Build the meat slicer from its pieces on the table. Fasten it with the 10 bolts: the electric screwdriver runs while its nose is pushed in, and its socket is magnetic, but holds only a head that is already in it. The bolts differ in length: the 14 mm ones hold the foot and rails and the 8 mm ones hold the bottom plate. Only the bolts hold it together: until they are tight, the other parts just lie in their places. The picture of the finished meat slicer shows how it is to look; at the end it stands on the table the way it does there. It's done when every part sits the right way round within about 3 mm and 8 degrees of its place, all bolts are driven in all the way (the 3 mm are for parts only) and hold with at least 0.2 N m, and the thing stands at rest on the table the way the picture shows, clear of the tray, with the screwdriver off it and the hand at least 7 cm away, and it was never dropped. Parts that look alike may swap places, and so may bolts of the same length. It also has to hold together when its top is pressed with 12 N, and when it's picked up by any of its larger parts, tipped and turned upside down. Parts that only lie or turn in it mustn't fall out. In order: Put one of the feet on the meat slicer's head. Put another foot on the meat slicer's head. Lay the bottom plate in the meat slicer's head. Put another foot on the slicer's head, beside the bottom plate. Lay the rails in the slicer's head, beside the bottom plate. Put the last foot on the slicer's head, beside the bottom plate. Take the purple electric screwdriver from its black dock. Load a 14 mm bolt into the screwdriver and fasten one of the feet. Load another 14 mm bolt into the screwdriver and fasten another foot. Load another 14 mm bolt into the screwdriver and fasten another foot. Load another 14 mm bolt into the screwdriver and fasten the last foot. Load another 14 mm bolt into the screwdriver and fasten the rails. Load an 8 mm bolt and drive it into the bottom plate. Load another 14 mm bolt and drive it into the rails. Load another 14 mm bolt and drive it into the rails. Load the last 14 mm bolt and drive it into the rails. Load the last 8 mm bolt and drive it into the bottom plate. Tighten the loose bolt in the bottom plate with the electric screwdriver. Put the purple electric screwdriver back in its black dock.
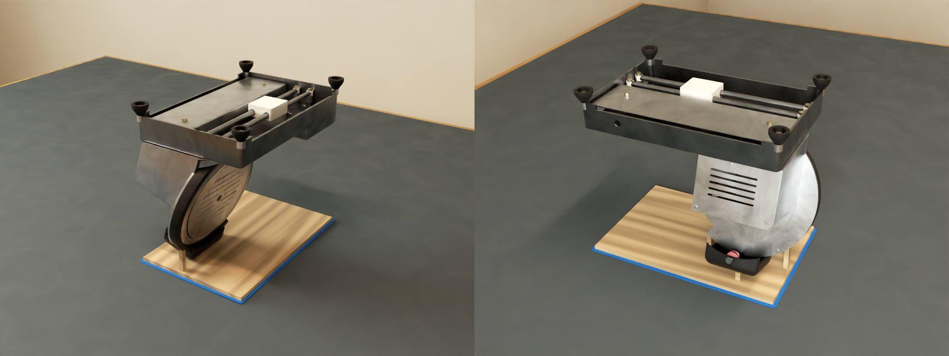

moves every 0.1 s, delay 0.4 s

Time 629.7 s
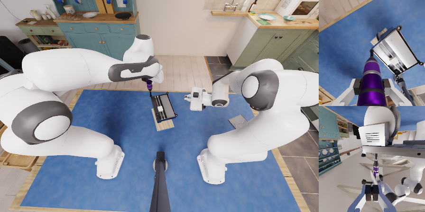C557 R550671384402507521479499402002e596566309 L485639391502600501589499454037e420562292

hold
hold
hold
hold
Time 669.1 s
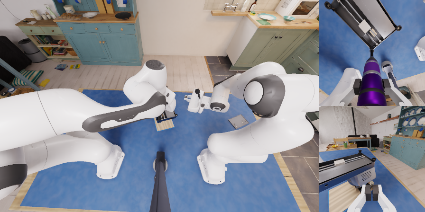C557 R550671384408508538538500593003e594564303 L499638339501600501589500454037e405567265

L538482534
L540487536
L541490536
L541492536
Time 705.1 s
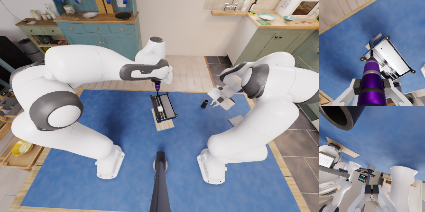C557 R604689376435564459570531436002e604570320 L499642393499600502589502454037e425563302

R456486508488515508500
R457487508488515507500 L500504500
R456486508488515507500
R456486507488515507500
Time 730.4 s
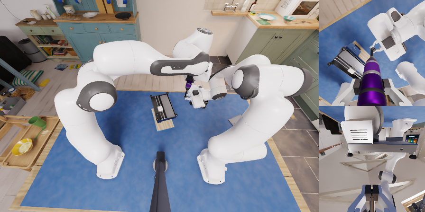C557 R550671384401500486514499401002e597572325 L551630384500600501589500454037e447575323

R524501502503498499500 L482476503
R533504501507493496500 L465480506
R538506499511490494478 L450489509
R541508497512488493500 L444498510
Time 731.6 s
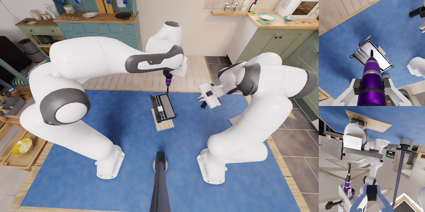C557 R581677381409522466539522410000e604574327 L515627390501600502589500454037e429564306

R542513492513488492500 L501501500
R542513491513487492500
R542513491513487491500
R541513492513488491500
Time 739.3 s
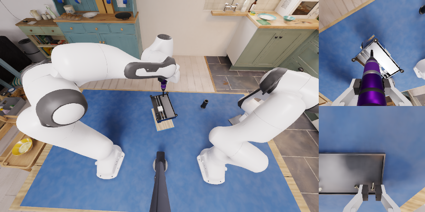C557 R689724361500600500592500538012e632582324 L510639391501600501589499454037e427564305

R500501499
hold
R500502500
hold
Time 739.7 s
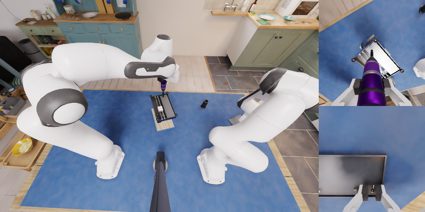C557 R689725361500600500592500538012e632583324 L509639391502600500589499454037e428564305

R500501500
R500501500
R500502500
hold
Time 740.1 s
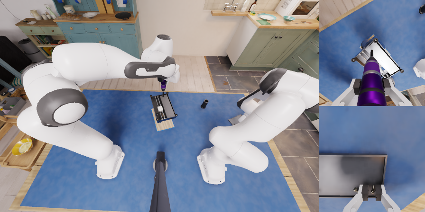C557 R689725361500600500592500538012e632583324 L510639391502600500589499454037e428564305

R500501500
hold
hold
hold
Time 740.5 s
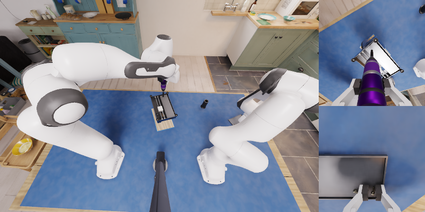C557 R689726361500600500592500538012e633584325 L510639391502600500589499454037e428564305

hold
Re507499491
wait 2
R499500501
L500501500
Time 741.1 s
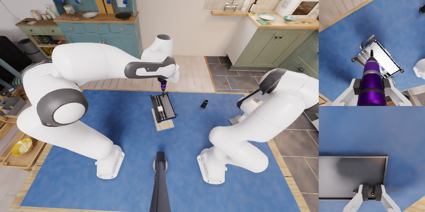C557 R689726361500600500592500538012e633584325 L510639391502600500589499454037e428564305

hold
R500500500
hold
hold
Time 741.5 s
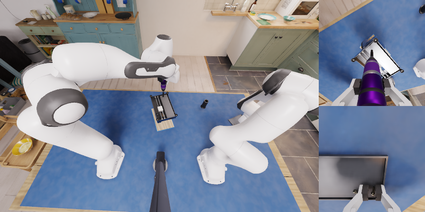C557 R689726361500600500592500538012e635584323 L510639391502600500589499454037e428564305

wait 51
R501500500 L500500500
R502500501 L500498500
L500497500
L500497501
hold
L500500501
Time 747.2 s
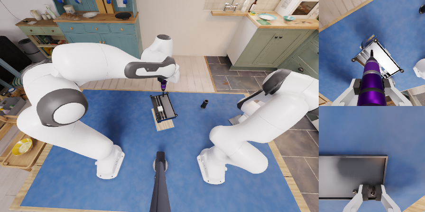C557 R689726361500600500592500538012e635584323 L509639391502600500589499454037e428564305

L500501500
L500502500
L500501500
hold
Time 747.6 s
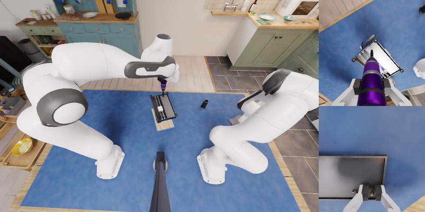C557 R689726361500600500592500538012e635584323 L509639391502600500589499454037e428564305

hold
hold
hold
hold
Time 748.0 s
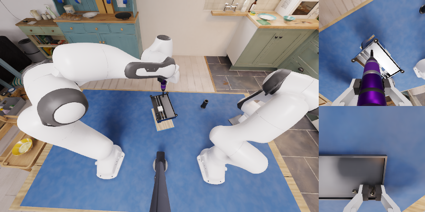C557 R689726361500600500592500538012e635584323 L509640391502600500589499454037e428564305

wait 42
R501500500501500500494
L501499500
R501500500500500500500 L501500501499500501500
L501501501
L500501500
hold
L500499500
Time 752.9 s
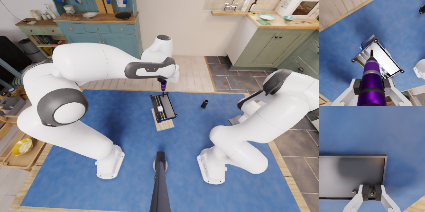C557 R689726361500600500592500538006e635584322 L509640391502600501589499454037e428564305

hold
hold
hold
hold
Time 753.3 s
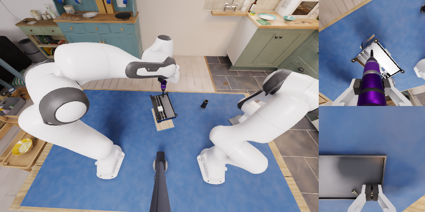C557 R690726361500600500592500538002e635584323 L510641391501600500589499454037e428564306

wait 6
L500500500
hold
hold
hold
hold
hold
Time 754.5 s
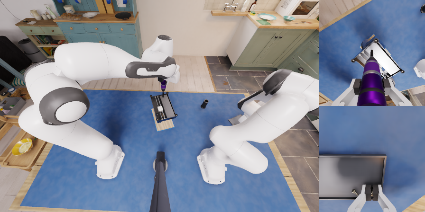C557 R689726361500600500592500538002e635584323 L510641391501600500589499454037e428564306

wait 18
L500501500
L500502500
L500504500
L500505500
hold
hold
hold
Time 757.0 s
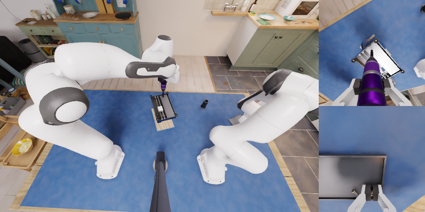C557 R689726361500600500592500538002e635584323 L510641391501600500589499454037e428564306

hold
hold
L500504500
hold
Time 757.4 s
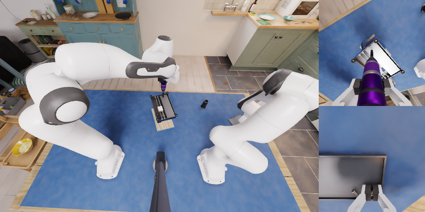C557 R689726361500600500592500538002e635584323 L510641391501600499589499454037e428564307

hold
hold
hold
hold
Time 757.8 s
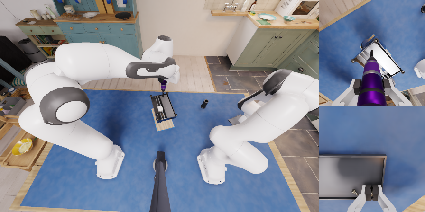C557 R689726361500600500592500538002e635584323 L510641391501600499589499454037e428564307

hold
L500501500
L500498500
L500498500
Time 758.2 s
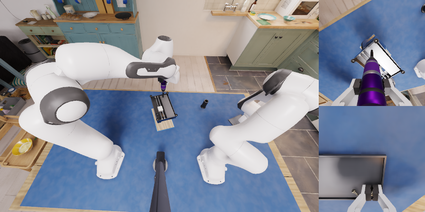C557 R689726361500600500592500538002e635584323 L510641391501600499589499454037e428564307

hold
hold
hold
hold
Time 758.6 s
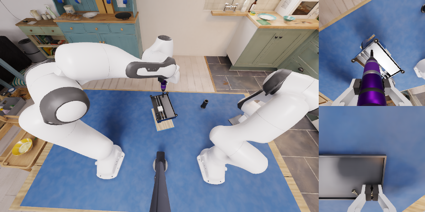C557 R689726361500600500592500538002e635584323 L510641391501600500589499454037e428564307

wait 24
R500495500 L500494500
R499486500498502501500 L500485500
R493476501495505503500 L502473500
R481471503491508505500 L505467499
R470471505489511507500 L516467498
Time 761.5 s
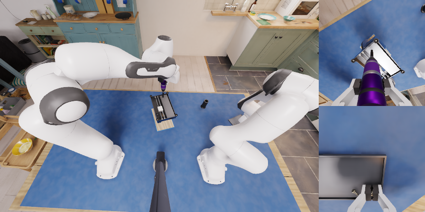C557 R689726361500600500592500538002e635584323 L510641391501600499589499454037e428564307

R463474506487512507500 L531469495
R459478506486513508500 L544475493
R456480508486513508500 L550482493
R456482507486513508500 L551488493
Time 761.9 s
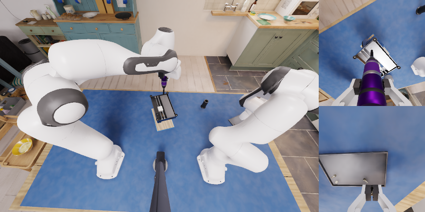C557 R684716362495600492595507530002e629579321 L511630391501600500589499454037e428564305

R455484507486513508500 L552491492
R455486508486513509500 L550497492
R454486509486512509500 L544507493
R453486508486512509500 L531516495
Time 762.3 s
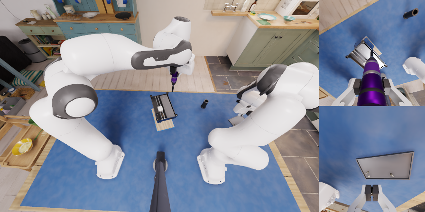C557 R668707365482595476597521508002e619573318 L529621388500600500589500454037e434567312

R454486508486513509500 L516520497
R454486508486513509500 L505516500
R454486508486513509500
R454486509486513508500
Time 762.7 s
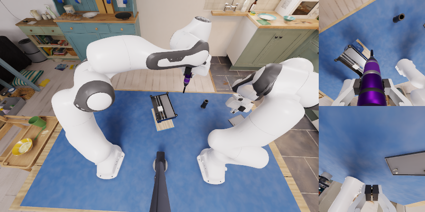C557 R649701368466587463594531486002e615572319 L548622385500600499589499454037e445574322

R454487509486513508500
R453487509487513509500 L500499500
R454486509487513509500
R454486509487513509500
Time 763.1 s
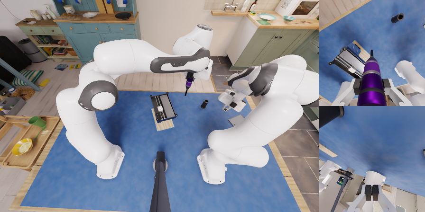C557 R630696371449574456585536462002e612572320 L551627385501600499589499454037e447576324

R454487509486513509500
R454487509486513509500
R454486509487513509500
R454486509487514509500
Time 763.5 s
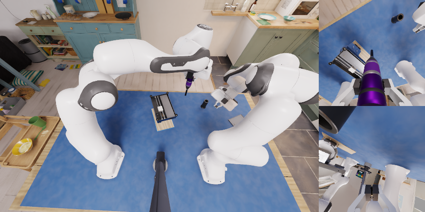C557 R611690374434559454572535440002e610573322 L551627385501600500589499454037e447575324

R454486509487514508500
R454486509487514508500
R455485508487514509500
R455486508487513509500
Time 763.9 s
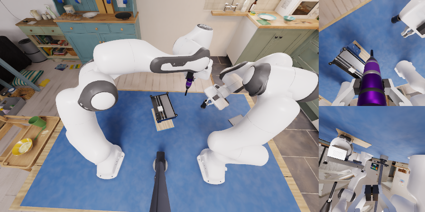C557 R593685378420542458556529422002e609573324 L551627385501600500589499454037e447575324

R454487508487513508500
R455487507487513508500
R457488505488513508500
R464489503490511506500
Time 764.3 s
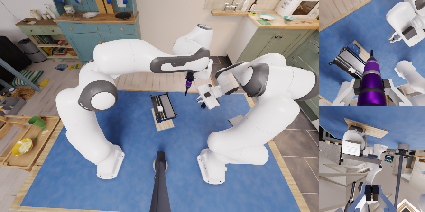C557 R574679381409526469536518409002e606573324 L551627385501600500589499454037e447576324

R475491500493507504500
R486493500497504502500
R494497500
hold
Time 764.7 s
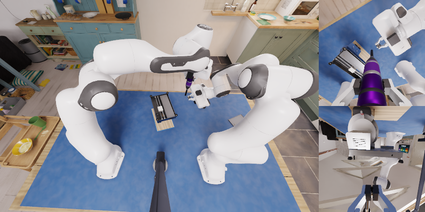C557 R556674384402511482519503402002e602572323 L551627385501600500589499454037e447576324

hold
hold
hold
hold
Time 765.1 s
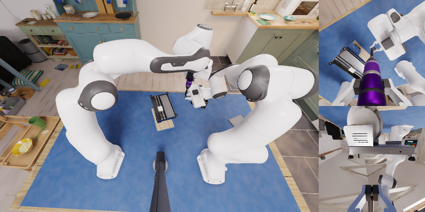C557 R550671384401508486514500401002e600570320 L551627385501600500589499454037e447575324

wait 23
L499501499
L499502498
L499502498
L500502499
L500502500
L500502501
L500502500
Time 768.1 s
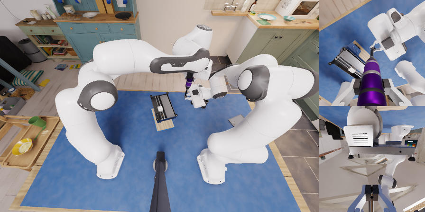C557 R550671384401508486514500401002e600570320 L551628385501600500589499454037e447575324

R500499500 L500504500
L500505500
L499504500
L499505500
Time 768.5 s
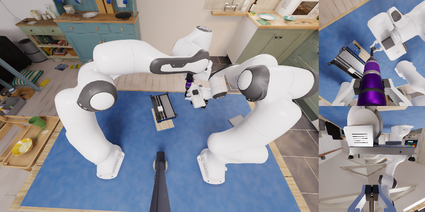C557 R550671384401508486514500401002e600570321 L550629384501600500589499454037e446575324

L499505500
hold
R500498500500500501500 L500504500
L500503500
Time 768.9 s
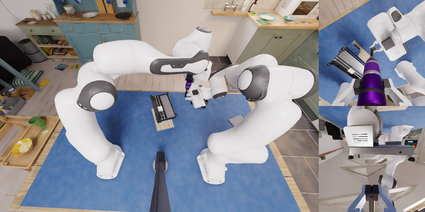C557 R550672384401508486514500401002e600570321 L551630384501600500589499454037e446575324

L500501500
L499500500
L500500500
L500500500
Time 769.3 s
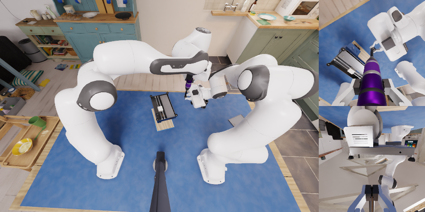C557 R550672384401508486514500401002e600570321 L550630384501600499589499454037e446575324

hold
hold
hold
Le502499496
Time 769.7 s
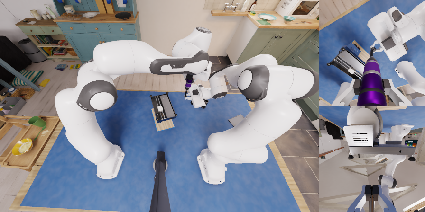C557 R550671384401508486514500401002e600570321 L550630384501600499589499454037e446575324

hold
hold
hold
hold
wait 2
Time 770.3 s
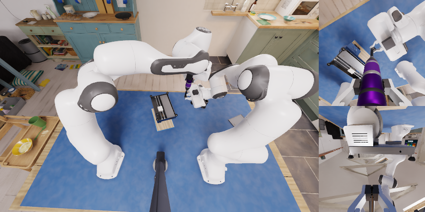C557 R550671384401508486514500401002e600570321 L550630384501600500589499454037e447575323

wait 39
R500500500500500500519
hold
hold
hold
hold
R507500501 L498490498
R518501502499501499500 L495480495
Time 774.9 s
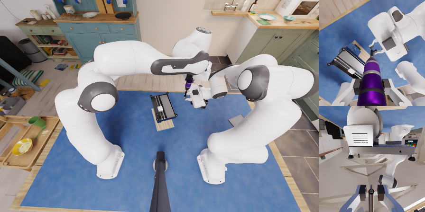C557 R550671384401508486514500401021e600570321 L550630384501600500589499454037e447575323

R532503502498503495500 L485473485
R542506500497505489490 L473476474
R549509497496507485500 L464483465
R552512493494508484500 L460491462
R553514491494509484500 L459496462
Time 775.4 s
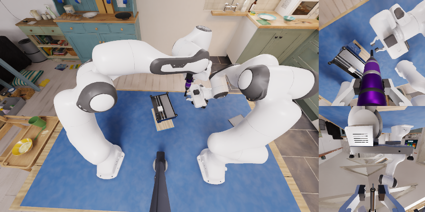C557 R554671384401508487513499401021e601570321 L550627383501600499589499454037e446574322

R553515490495509483500 L459498462
R552516488495508483500 L460500462
R552517488494508483500 L460502462
R553518487494508482500 L461508462
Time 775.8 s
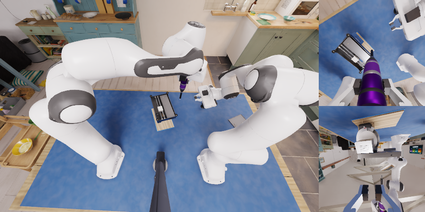C557 R573675383403525495503491400011e603568314 L536620371502600500589498454037e434565307

R553517487494508482500 L463516464
R552517487494508482500 L472525473
R552518487494508483500 L483530484
R553518487495508483500 L492530493
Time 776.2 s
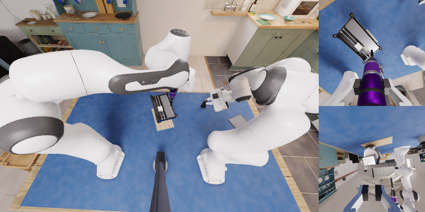C557 R595682378412547504488484402011e605566307 L519621355502600500589498454037e420562287

R553517486495508482500 L498524497
R553517487494509482500 L500514500
R553517487494509482500 L500505500
R553518487494508482500
